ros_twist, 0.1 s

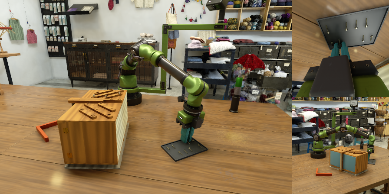R 391 358 18, -11 -9 -99, 65 -76 0, 11. Camera 1021 324 400, -93 -19 -33, -21 98 1

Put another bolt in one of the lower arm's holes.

twist: {linear: {x: 0.000, y: 0.000, z: 0.000}, angular: {x: 0.00, y: 0.00, z: 0.00}}
gripper: {position: 0.000}
